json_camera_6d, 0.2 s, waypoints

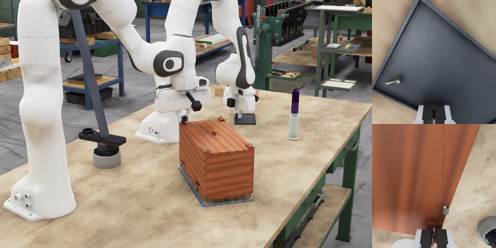R -9 -21 1843, 1 95 32, -88 16 -45, 6. L 238 -42 2453, 0 95 31, 50 27 -82, 2. Camera 757, -1 -95 -32
{"right": {"position": [-0.009, -0.021, 1.843], "rotation": [0.476, 0.273, -0.836, -0.879, 0.161, -0.449], "gripper": 0.006}, "left": {"position": [0.238, -0.042, 2.453], "rotation": [0.864, -0.160, 0.477, 0.503, 0.267, -0.822], "gripper": 0.002}}

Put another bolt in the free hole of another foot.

{"right": {"position": [-0.010, -0.019, 1.844], "rotation": [0.476, 0.273, -0.836, -0.879, 0.159, -0.449], "gripper": 0.000}, "left": {"position": [0.241, -0.042, 2.452], "rotation": [0.864, -0.160, 0.477, 0.503, 0.267, -0.822], "gripper": 0.000}}
